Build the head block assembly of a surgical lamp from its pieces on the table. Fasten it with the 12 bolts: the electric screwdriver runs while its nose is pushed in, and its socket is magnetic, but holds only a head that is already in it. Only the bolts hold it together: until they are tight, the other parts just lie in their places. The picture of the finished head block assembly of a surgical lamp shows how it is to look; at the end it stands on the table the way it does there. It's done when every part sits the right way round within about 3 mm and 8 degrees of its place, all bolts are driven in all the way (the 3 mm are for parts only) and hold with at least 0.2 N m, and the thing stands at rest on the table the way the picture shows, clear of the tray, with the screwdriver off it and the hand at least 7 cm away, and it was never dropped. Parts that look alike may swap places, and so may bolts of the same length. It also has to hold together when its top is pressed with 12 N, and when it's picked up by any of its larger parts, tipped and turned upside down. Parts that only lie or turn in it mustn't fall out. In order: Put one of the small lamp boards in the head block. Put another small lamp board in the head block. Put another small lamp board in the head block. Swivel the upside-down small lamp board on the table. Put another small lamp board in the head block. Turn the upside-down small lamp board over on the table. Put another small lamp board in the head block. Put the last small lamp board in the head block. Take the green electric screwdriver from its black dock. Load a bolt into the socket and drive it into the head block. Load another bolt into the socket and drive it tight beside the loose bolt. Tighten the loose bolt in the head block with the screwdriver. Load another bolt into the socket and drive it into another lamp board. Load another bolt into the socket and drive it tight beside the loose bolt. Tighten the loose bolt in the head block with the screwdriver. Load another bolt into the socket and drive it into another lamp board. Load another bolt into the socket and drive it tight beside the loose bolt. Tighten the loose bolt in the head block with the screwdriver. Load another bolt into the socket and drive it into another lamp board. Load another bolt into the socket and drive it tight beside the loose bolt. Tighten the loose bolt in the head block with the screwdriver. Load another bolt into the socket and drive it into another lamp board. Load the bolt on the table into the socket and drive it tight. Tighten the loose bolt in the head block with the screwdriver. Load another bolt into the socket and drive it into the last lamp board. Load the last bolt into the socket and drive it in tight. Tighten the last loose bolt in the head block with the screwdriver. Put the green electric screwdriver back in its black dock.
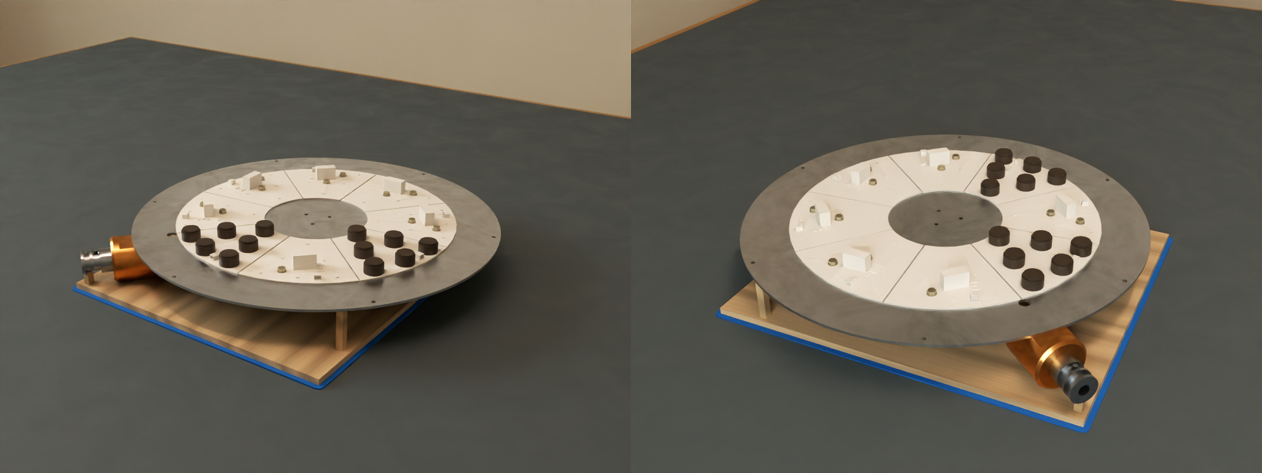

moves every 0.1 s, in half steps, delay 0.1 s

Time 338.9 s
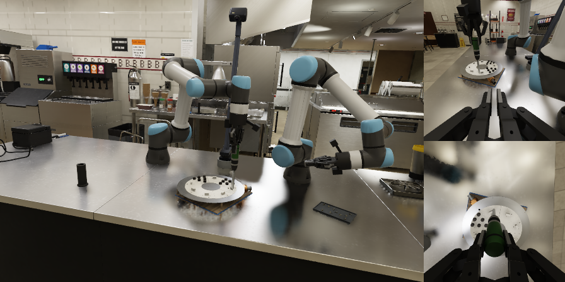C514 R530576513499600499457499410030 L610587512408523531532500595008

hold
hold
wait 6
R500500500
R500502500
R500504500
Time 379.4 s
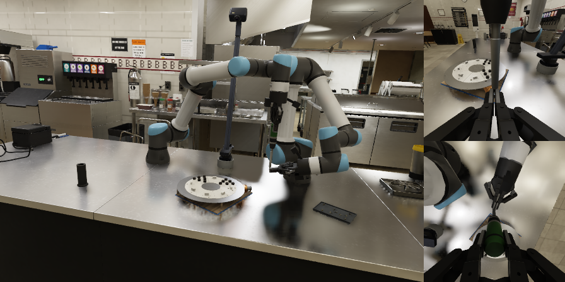C514 R572553524499600499498499400030 L575601523409527531532500595002

R500502502500528500500
R502502500500554500500
R504502501500578500500
R502502500500592500500
R502502500500598500500
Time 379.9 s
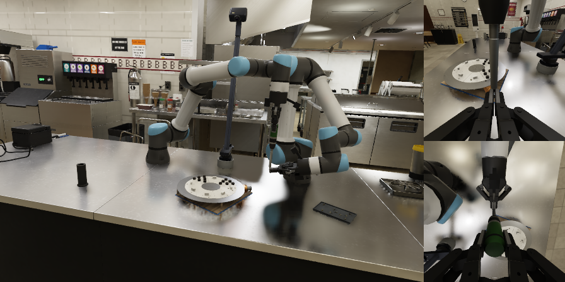C514 R572553524499600499461499408030 L575601523409527531532500595001

R502502498500600500500
R502502498500590500500
R500504500500570498500
R500502500498512498500
R500502500500454498500
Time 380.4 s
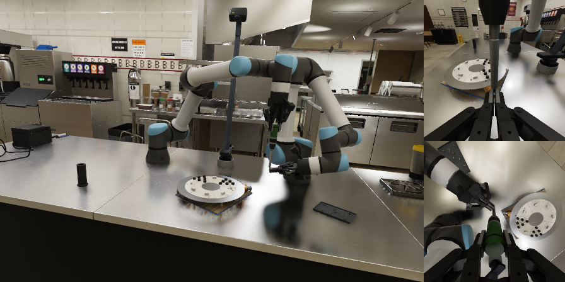C514 R573553524498600501406498467030 L575601523409527531532500595002

R500502500500422500500
R500500500500414498500
R500500500500420500500
R500500500500434500500
R500498500498462500500
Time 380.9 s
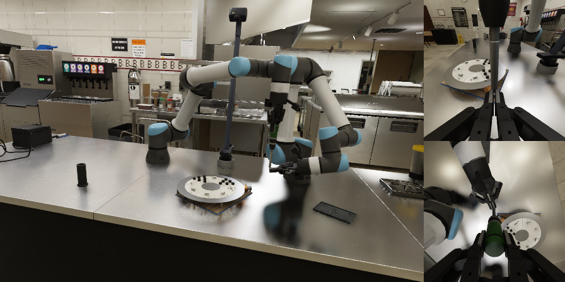C514 R573553524498600500447499415030 L575601523409527531532500595002

R500498500500486500500
hold
hold
hold
hold
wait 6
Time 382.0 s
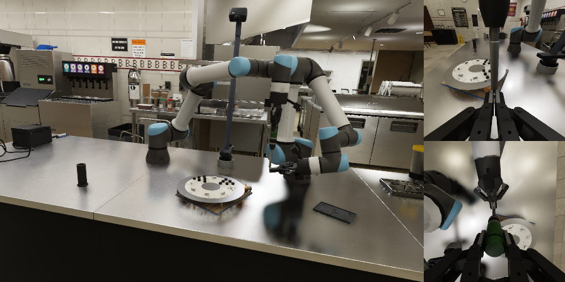C514 R573553524498600500457499410030 L575600523409527531532500595001

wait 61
L500500500500500500503
hold
R496498501 L502500498
R480496506 L518494494498500500500
R461496512 L536490483494502499500
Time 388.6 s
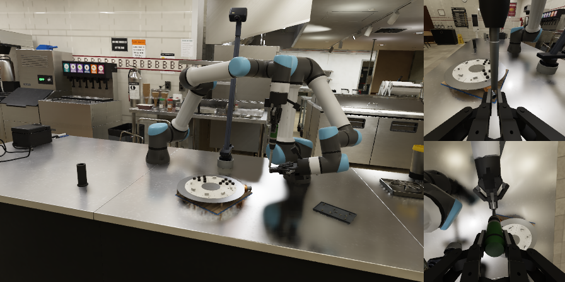C514 R572553524498600500457499410030 L576600523409527531532500595008

R439508517 L552494466481506494500
R421524524 L560502452464512488500
R408532527 L555514438445520482500
R404532528 L546524432433526477500
R402532528 L542528431430532472500
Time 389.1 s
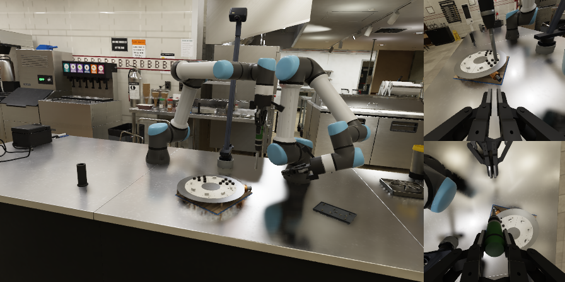C514 R555558529499600500457499410030 L588600513414542529540521589008

R404534528 L543526434433538471500
R406534528 L550526441435542471500
R408534527 L556526451439546470500
R410528525 L560524462444548467500
R415524524500500500500 L562522471446552466500
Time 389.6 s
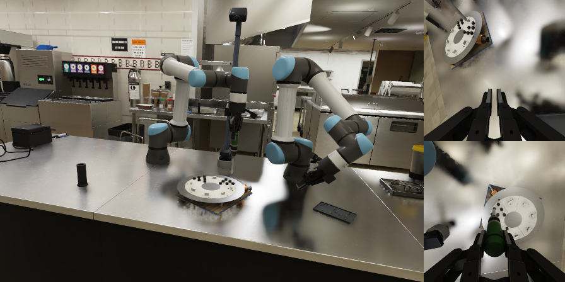C514 R526569537499600500457499410030 L603608496441579519578549538008

R435518518 L567522482452556465500
R456514513500500502500 L574524492457558462500
R474506509 L580522499462560461500
R485500503 L581522504466562460500
R494498501 L577528503472560459500
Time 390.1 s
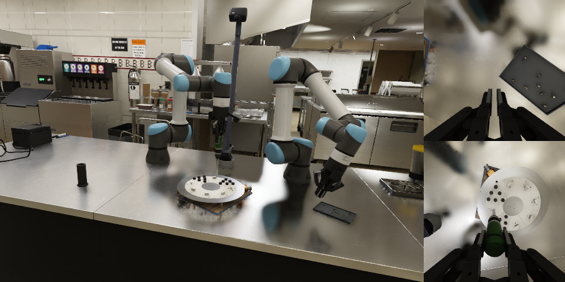C514 R512573541499600499457499410030 L621614493473596507594528480008

L563534504481550463500
L538538502489530475500
L515536499494512489500
L502528500
L500518502
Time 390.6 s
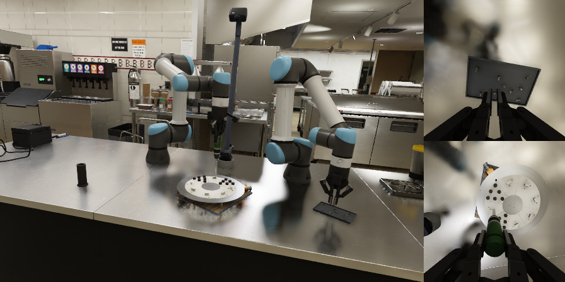C514 R512573541499600499457499410030 L635622493498600498584500445008

hold
L500502500
hold
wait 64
R498504500 L502506500500504500500
R496512501 L503516503500508500500
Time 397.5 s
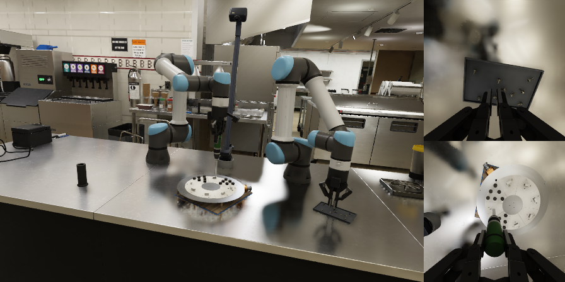C514 R512573541499600499457499410030 L635625493499600497583500445008

R496516501 L503518505500508500500
R498512502 L505512505
R498508500 L507506508
R498506500 L508504510
R500504500 L508500512
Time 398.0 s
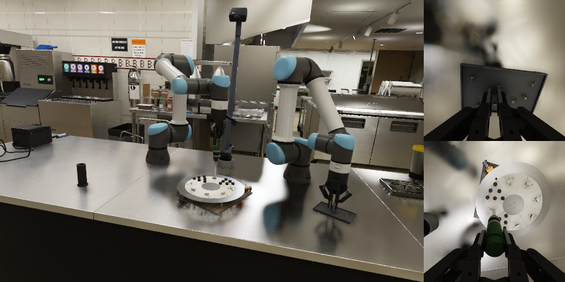C514 R511576541499600499457499410030 L636628495499600497581500441008

L508500512
L507496506
L502488498
L501484494
L504488493
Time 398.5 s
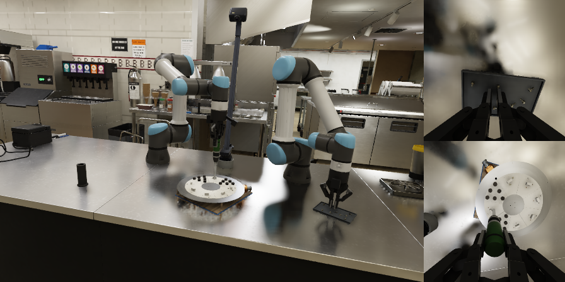C514 R511577541499600499457499410030 L637627497499600497581499441008

L506492493
L505494495
L503496497
hold
hold
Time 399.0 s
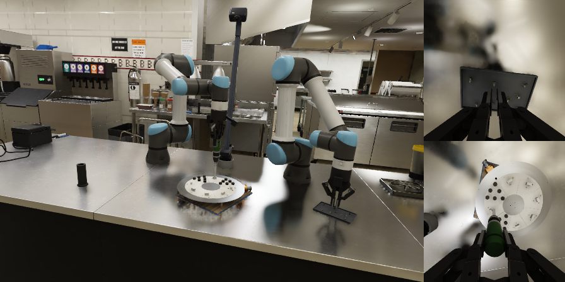C514 R511577541499600499457499410030 L638625495499600497581500441008

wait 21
R500500500 L500504500
R498502500 L498514500500502500500
R498502500 L498520500
R498502500 L500520500500502500500
L500514500
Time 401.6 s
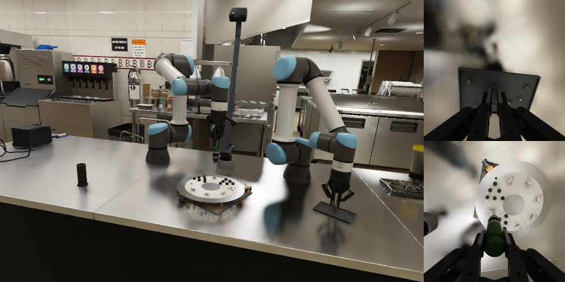C514 R511578541499600499457499410030 L638628495499600498580500440008

R503502497 L500510500
hold
R503502503 L500502500
R501502506
R497502503
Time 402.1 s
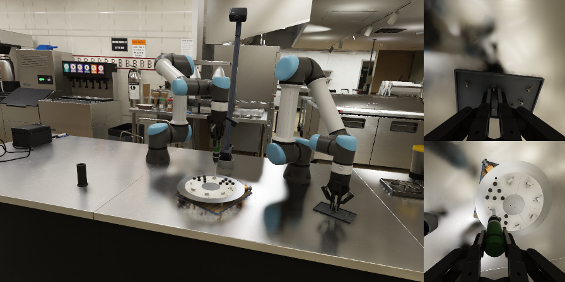C514 R511578541498600500457499410030 L638629495499600498580500440008

R496500499
R497500495
R501500496
R502500498
hold
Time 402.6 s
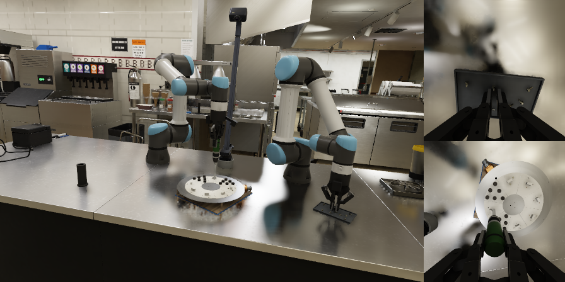C514 R510578541499600500457499410030 L638629495499600498580500440008

R500500502
hold
hold
hold
hold
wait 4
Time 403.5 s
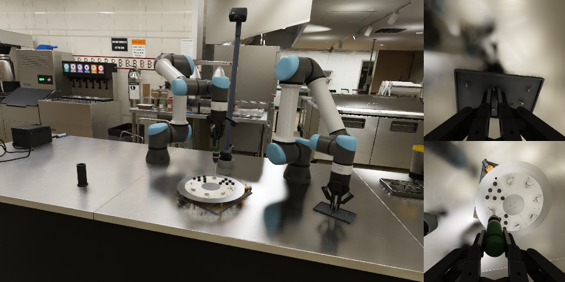C514 R511578541499600499457499410030 L638629495499600498580500440008

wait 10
L500502502500500500495
R500504498
R500506498 L500502500500500500494
R500508500
R500510500
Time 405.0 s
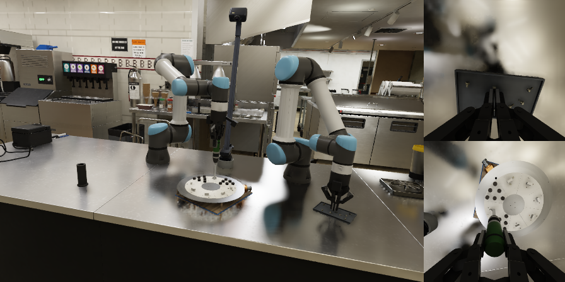C514 R511578541499600500457499410030 L638629495499600498580500440002

R500510500
hold
R500508500
hold
hold
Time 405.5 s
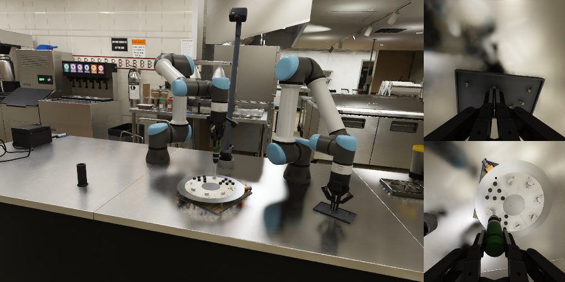C514 R511579541498600500457499410030 L638629495499600498580500440002

hold
hold
hold
hold
hold
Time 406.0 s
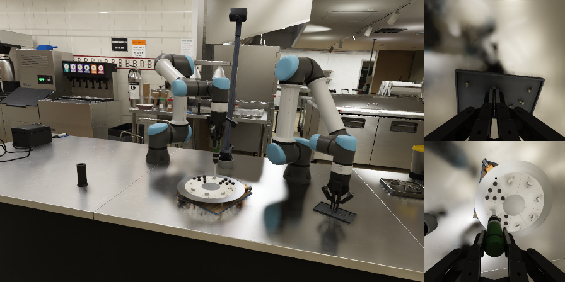C514 R511579541498600500457499410030 L638629495499600498580500440002

R500502500
R500496500
R500496500
hold
hold
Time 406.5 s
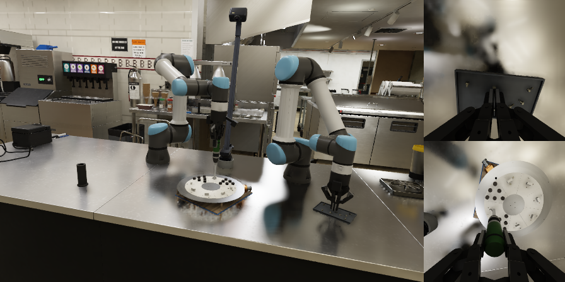C514 R511578541498600500457499410030 L638629495499600498580500440002

hold
hold
hold
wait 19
R500498500 L500500500
R500482500 L500484500
